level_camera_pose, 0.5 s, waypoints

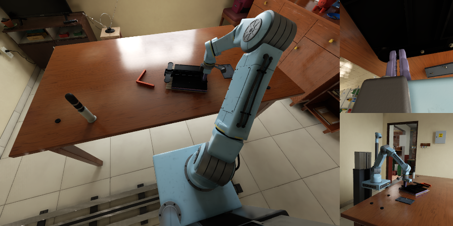R 221 563 622, -1 100 -3, 14 3 99, 6. Base. Camera 628, 0 84 54, 100 0 0
R555641406499600497514503599006 B500500500

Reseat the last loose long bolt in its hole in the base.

R555640405500600497514503599000
